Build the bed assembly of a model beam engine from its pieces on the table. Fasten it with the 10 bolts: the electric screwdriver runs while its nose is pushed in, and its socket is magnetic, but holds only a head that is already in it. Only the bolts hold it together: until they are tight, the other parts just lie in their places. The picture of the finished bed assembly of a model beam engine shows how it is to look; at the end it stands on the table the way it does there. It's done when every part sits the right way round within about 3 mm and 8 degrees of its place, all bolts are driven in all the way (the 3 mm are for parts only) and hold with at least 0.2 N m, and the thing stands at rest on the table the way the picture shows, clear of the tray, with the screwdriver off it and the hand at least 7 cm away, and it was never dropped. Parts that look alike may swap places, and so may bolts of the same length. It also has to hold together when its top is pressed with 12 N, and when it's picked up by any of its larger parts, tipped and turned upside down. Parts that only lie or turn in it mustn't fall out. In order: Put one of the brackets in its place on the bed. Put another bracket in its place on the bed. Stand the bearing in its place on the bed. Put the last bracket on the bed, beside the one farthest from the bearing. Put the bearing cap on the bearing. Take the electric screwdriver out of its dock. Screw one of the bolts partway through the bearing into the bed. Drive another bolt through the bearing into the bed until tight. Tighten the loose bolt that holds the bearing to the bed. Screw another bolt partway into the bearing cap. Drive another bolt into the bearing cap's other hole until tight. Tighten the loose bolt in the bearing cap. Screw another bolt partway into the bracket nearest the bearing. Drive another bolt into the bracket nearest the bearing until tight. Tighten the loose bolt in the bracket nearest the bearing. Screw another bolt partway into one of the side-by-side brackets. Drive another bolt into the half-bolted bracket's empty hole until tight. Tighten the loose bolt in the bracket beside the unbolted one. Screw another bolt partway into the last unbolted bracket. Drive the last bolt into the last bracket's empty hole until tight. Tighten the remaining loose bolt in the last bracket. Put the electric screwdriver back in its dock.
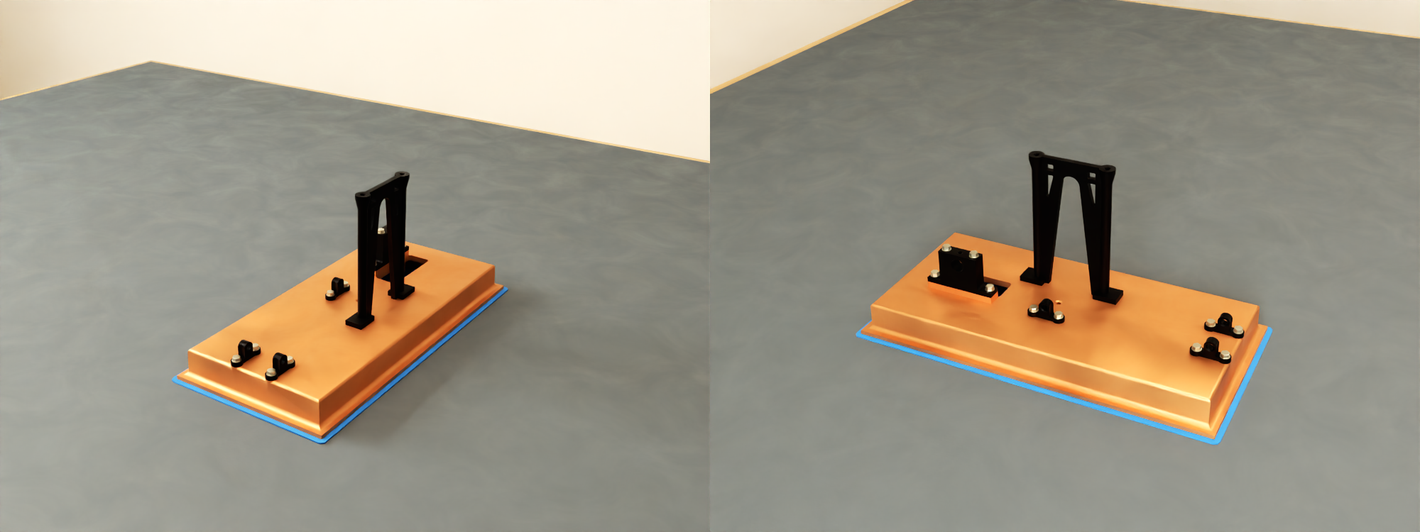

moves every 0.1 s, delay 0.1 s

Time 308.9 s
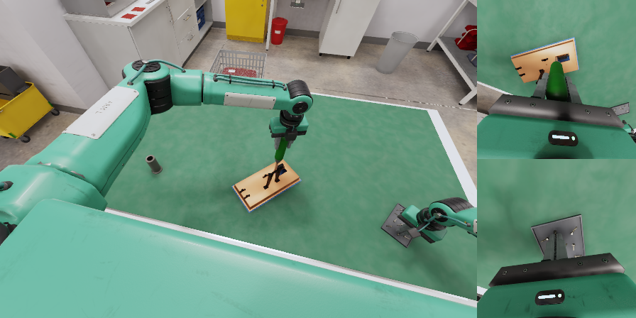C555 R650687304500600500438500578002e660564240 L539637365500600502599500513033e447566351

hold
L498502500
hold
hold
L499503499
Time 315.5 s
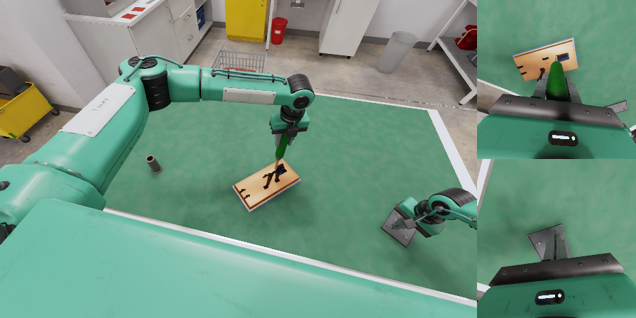C555 R634675307495600503448494585002e661561237 L539631365500600502599500513033e446563351

R445492512502514509500 L499481498e501490501
R445488514502515510500 L498477499499501499500
R445486514502516511500 L494474501497502496500
R446487512501517512500 L487475502493505491500
R445487512500518513500 L481474502490508487500
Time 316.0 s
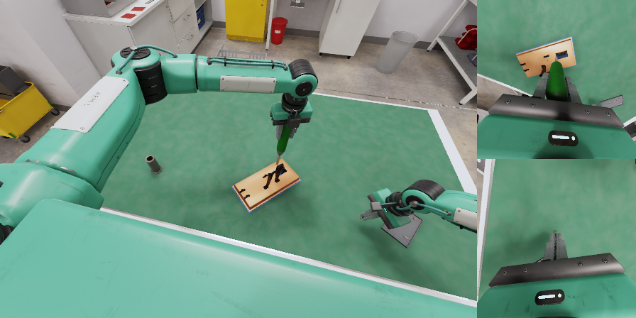C555 R606669313479597509474485595002e659563245 L537621365504600499599496510033e440559352

R445488512499518513500 L475480499488509484500
R446488513499518513500 L474487494489509482500
R446488513499518514500e493509521 L474493490491509480500e450520490
R446486512498518514500 L474495487493509479500
R446485511497517514500 L474498483496508479500
